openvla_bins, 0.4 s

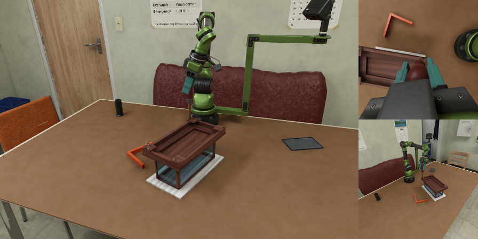R 35 -126 1029, -29 81 51, 31 -42 85, 39. Camera 625, -3 -90 -43

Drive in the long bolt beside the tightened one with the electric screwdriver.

128 128 128 128 128 128 78
